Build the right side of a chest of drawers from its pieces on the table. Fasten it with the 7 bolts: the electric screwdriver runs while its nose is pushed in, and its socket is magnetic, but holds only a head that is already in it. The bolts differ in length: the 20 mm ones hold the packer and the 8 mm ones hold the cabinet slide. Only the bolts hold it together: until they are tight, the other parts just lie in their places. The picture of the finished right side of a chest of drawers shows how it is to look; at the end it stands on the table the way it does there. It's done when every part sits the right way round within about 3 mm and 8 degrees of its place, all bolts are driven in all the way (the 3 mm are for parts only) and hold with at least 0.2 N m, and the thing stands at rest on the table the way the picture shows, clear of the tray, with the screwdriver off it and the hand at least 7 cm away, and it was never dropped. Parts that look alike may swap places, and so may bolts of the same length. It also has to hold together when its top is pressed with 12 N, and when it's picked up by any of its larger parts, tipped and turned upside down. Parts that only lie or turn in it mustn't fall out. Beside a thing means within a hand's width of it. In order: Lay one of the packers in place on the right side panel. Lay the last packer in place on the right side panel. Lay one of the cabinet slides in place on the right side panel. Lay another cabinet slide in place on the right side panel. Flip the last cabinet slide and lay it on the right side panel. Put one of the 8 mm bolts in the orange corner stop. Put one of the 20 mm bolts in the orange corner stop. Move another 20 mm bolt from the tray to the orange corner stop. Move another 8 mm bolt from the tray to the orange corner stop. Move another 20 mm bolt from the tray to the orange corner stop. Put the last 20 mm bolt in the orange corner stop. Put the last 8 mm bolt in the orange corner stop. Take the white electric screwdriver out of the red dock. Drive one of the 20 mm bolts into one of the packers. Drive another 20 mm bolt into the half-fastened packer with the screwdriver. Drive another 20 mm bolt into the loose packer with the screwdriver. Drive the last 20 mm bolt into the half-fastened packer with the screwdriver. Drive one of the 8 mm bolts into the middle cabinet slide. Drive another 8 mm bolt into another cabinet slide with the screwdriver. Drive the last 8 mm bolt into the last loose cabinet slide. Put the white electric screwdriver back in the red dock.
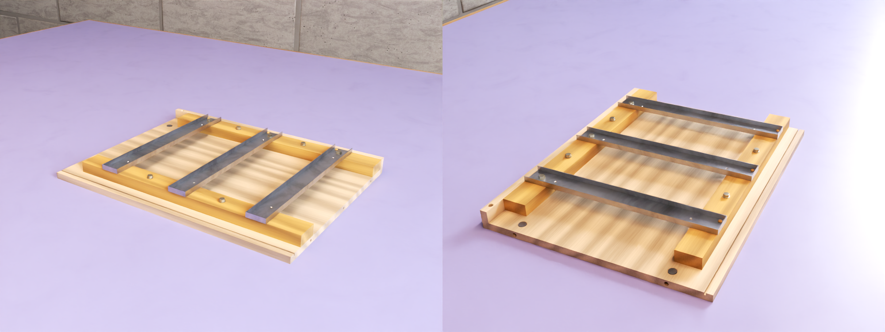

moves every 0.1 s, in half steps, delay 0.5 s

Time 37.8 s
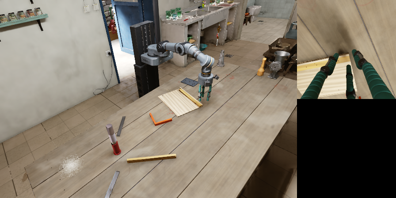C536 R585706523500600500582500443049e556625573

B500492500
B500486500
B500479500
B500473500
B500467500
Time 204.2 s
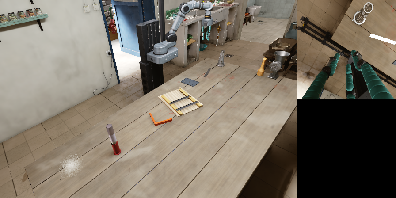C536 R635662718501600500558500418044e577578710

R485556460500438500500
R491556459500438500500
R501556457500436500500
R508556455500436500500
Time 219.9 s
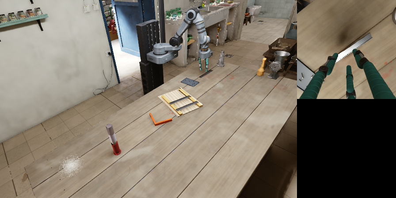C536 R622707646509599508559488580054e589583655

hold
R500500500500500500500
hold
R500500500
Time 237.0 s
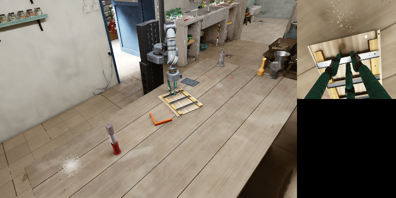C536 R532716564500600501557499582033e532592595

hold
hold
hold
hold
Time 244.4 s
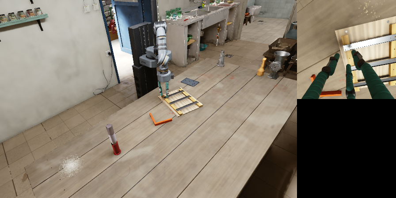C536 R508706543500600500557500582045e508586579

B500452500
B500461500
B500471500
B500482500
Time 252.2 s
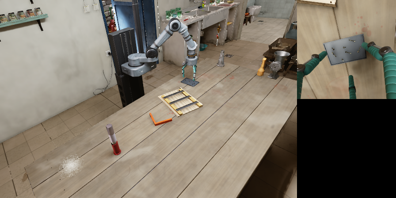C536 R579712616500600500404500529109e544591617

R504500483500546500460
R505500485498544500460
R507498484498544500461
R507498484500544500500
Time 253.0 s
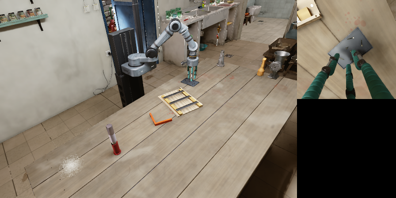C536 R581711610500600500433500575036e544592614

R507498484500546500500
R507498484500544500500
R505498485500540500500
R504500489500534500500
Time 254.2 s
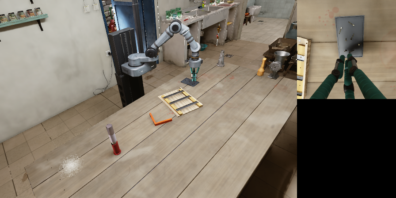C536 R584710602500600500511500599011e545593610

hold
hold
hold
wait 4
R498502500500502500500
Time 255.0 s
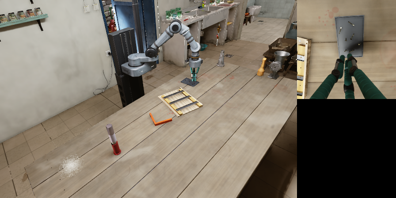C536 R584710602500600500511500599011e545593610

R496504501
R493512504500504500500
R490522508500506500500
R490528508500506500500
R493528506
R497526503500502500500
R500524500
R500520500
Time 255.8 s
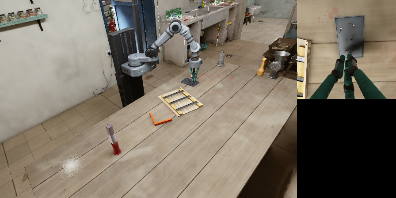C536 R582712602500600500514500599011e546594610

R500516500
R500510500
hold
hold
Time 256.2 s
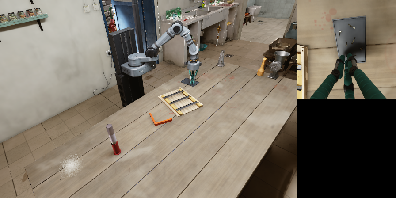C536 R581718603500600500516500599011e548597610

R500500500500500498489
hold
R500500500500500500500
hold
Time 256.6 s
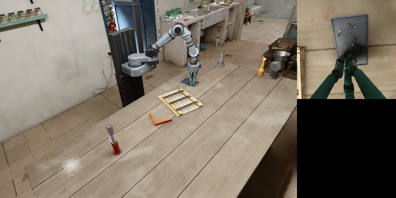C536 R581721603500600500516500599011e550598610

hold
hold
hold
hold
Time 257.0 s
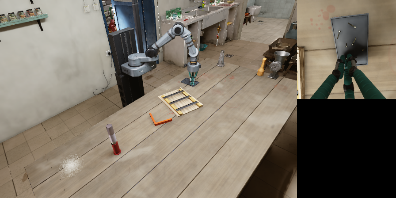C536 R581721603501600500516500599006e549598610

hold
hold
hold
hold
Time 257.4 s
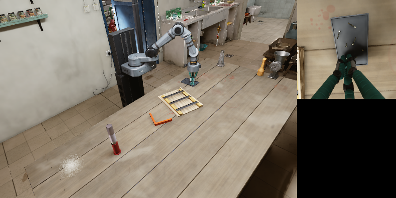C536 R581721603501600500516500599005e550598610

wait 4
R500498500
R500494500
R498486502
R498476500
R500468498e484482510
R494462491
R488460482500504500500
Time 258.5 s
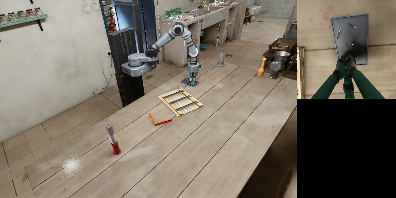C536 R581721603501600500516500599005e549598610

R475466461500506502500
R465476442500508502500
R457488428500510500500
R451496417500512500500
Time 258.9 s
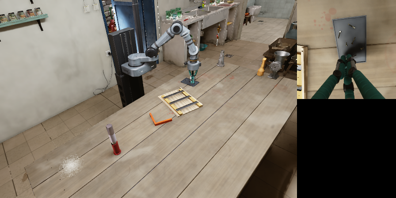C536 R581715603501600500516499599005e545593611

R447498411500514502500
R445500412498514502500
R447500411498512500500
R448500413498512500500
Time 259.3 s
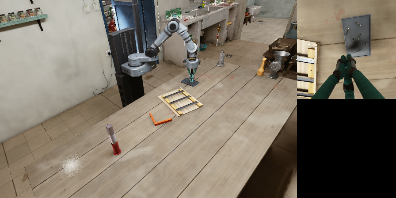C536 R575709594501600500521500598005e539589604

R447500411500514502500
R445498412500514502500
R445498410500512500500
R445498412498512500500
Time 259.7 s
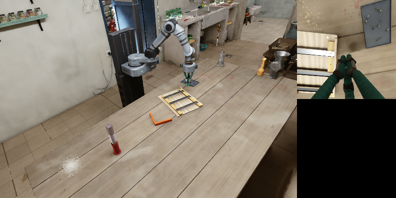C536 R565708577500600500530500596005e533588594

R447498411498512500500
R448500413498512500500
R448498413500514500500
R447496411500514500500
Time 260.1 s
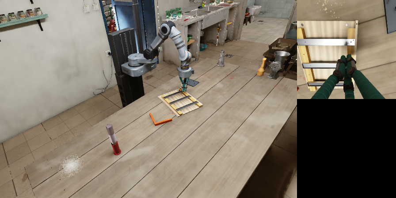C536 R552708555500600501540500592005e524588578

R445498412498512500500
R448498413498512500500
R448498413498514500500
R446498414498512498500
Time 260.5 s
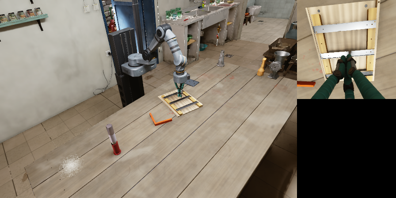C536 R540708536500600500548500588005e516590565

R449498417498512498500
R454498422500512500500
R464500438498508500500
R476500456498506500500
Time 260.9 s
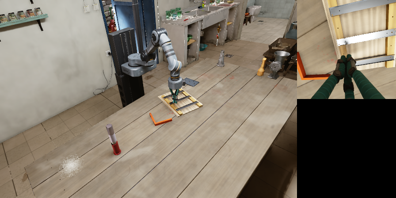C536 R528707517500600500557500582005e507594553

R487498476
R494500491
hold
hold
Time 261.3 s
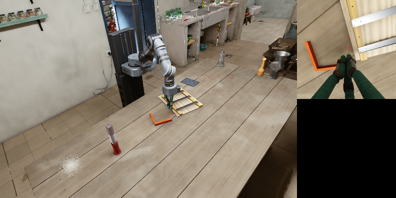C536 R517707500500600500564500577005e500599543

hold
hold
hold
hold
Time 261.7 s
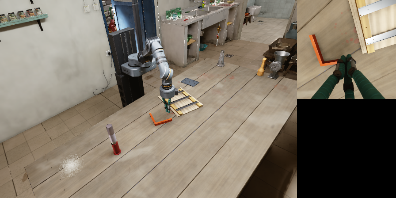C536 R514707495500600500565500576005e498600541

hold
R500502500
R500504500
R500512498
R500524498
R502534498
R502540498
R502536498
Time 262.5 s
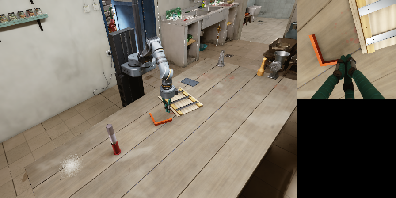C536 R515707495500600500565500576005e499600541

R500532498500500498500
R498526500
R498520500
R500512500
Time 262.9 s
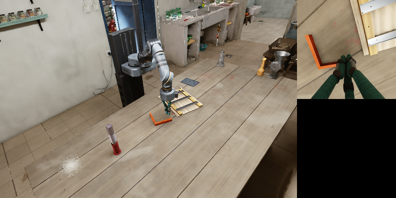C536 R515714495500600500565500576005e500604539

R502506500
hold
R500500500
hold
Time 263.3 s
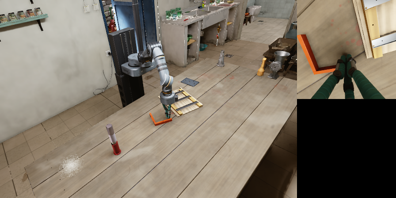C536 R514720495501600500565500576005e500607537

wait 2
R500502500
R500506500
R500508500
R500508500
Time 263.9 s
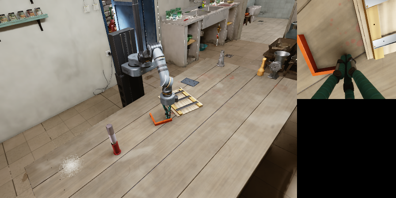C536 R515721495501600500565500576005e500608537

R500508500
R500500500
hold
hold
hold
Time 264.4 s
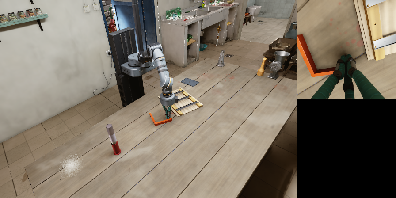C536 R515722495501600500565500576005e500609536

hold
hold
hold
hold
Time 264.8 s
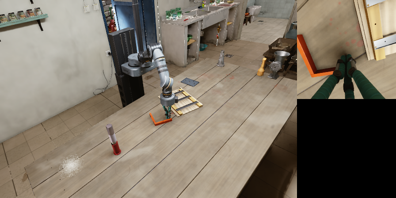C536 R515722495501600500565500576005e500609536

hold
R500500500500500500514
R500500500500500500504
hold
hold
R500500500
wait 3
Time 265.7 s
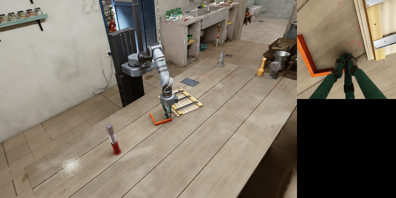C536 R515722495501600500565500576009e500609536

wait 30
R500498500
R500496500
R500490500
R500480500
R500470500
R503462503
R507458515500496500500
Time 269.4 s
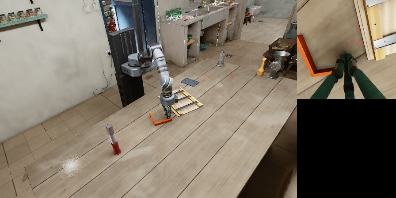C536 R515722495501600500565500576010e500608536

R519462529500488502500
R534472550500482502500
R546486568502476500500
R552496578502470500500
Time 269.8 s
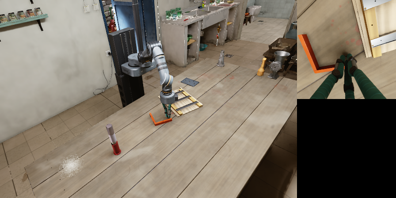C536 R515716495501600500565500576010e499605538

R556500584500468502500
R557502588500468502500
R557502588500468500500
R556500586502468500500
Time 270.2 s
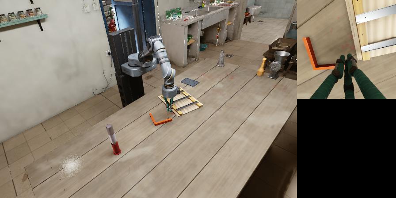C536 R522709505501600500555500584010e503597546

R558500587502468500500
R558500587502468500500
R557500588502470500500
R556500586500470500500
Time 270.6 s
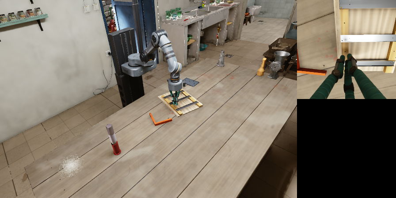C536 R534710523500600499533501594010e512592558

R556502586500468500500
R557502588502468502500
R558500585502468500500
R558500587500468500500
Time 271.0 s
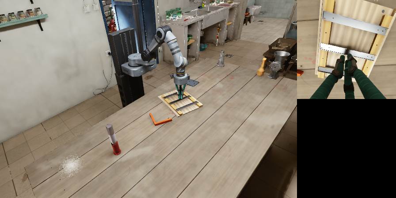C536 R546710543500600500510500600010e521590569

R558500587500468500500
R558500587502468500500
R556502586502468500500
R556502586500468500500
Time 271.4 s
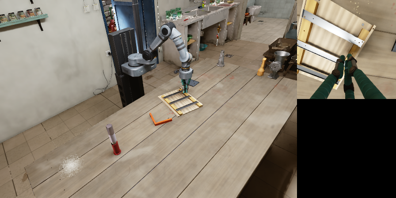C536 R559710561500600500485500599010e529589581

R556502586500468500500
R556502584502470498500
R552502576502472498500
R543500564502476500500
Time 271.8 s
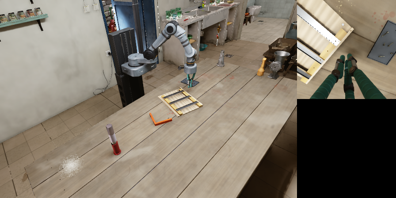C536 R572710580500600500462500592010e537590594

R531500546500482500500
R518500525
R508500508502496498500
R502500502
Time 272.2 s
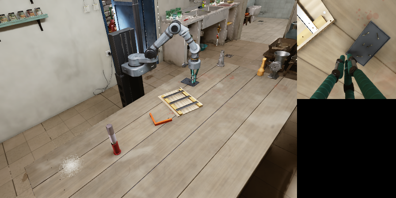C536 R582710596500600500444500583010e543592603

R500500500500500500500
hold
hold
hold
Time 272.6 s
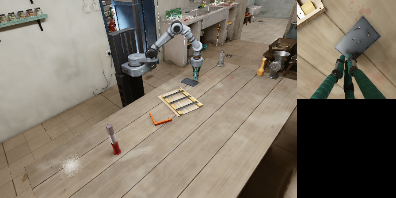C536 R588710605500600500435500576010e547595610

hold
hold
hold
hold
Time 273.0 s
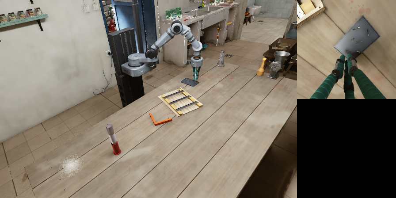C536 R588710605500600500435500576010e547595610

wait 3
R498502500500500500504
R498504500500502500500
R494510499500504500500
R487518499500508500500
R485526497502508500500
R491528498502506500500
R495528497
R498524500
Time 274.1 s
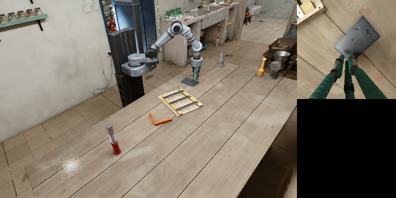C536 R588711605500600500436500576014e547595610

R500520500
R500516500
R500510500
R500506500
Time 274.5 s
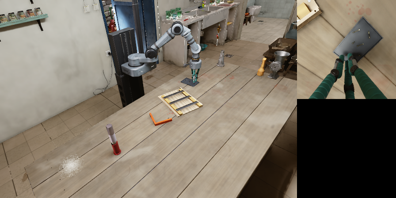C536 R585717605500600501439500579014e549598609

hold
hold
R500500500500500500486
hold
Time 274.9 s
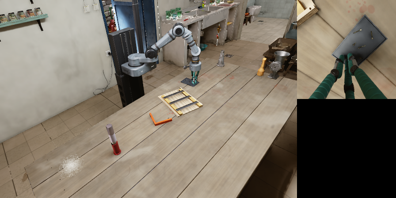C536 R585721605500600501439499580014e551600609

hold
hold
hold
hold
hold
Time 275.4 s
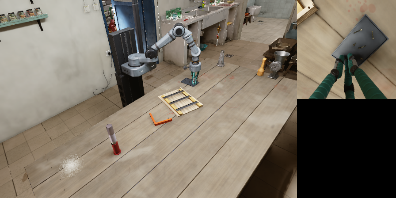C536 R585721605500600501439500580012e551600609

hold
hold
hold
hold
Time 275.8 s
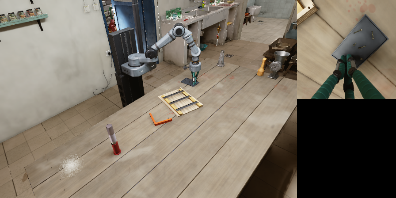C536 R585721605500600501439500580005e551600609

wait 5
R500498500
R500492500
R500484500
R498472500
R498462498500502500500
R492458492500510500500
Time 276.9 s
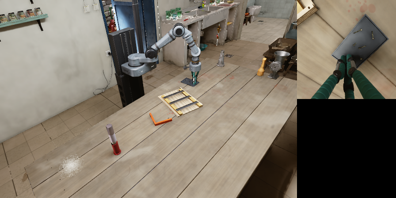C536 R585721605500600501439500580005e551600609

R485460481500518500500
R470470459500536500500
R456482440500552502500
R445492428500564502500
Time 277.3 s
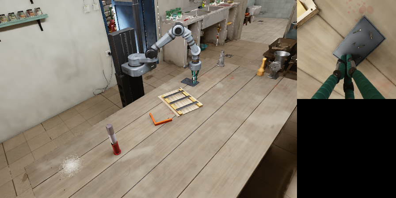C536 R585717605500600501439500580005e548596609

R439500421500572502500
R438502417498574500500
R438502417498574500500
R439502419500574502500e470494456
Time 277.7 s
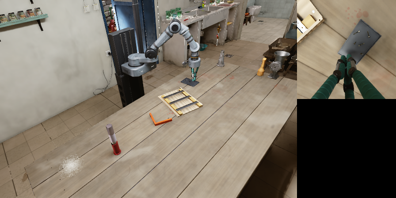C536 R580709598501600500457500590005e541590605

R439500419500574502500
R437502420498574502500
R436502416498574500500
R436502416498574500500
